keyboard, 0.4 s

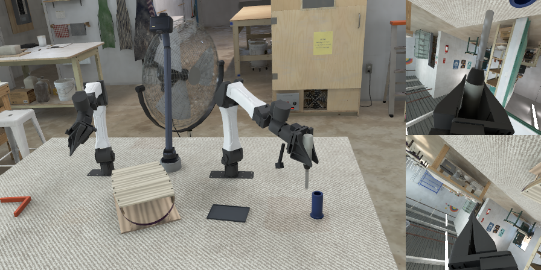R -532 571 1340, -1 42 -91, 71 64 29, 0. L 321 614 1210, 58 27 -77, 80 0 60, 29. Camera 852, -3 37 93, 100 8 0

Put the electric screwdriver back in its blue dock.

L> d46 f11 w22 q6 x10
